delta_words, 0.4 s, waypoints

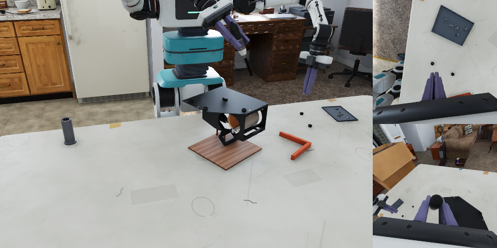R 192 276 1123, 63 62 -46, -74 32 -59, 30. L 531 542 1328, -12 99 -11, 61 -1 -79, 2. Base. Camera 659, 0 47 88, 100 0 0

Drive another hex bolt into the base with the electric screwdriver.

R right 20 down 46 away 53 tipnear 2 ccw 11 tipright 9 close 29 L left 85 up 20 near 49 tipnear 5 cw 24 tipleft 11 close 2
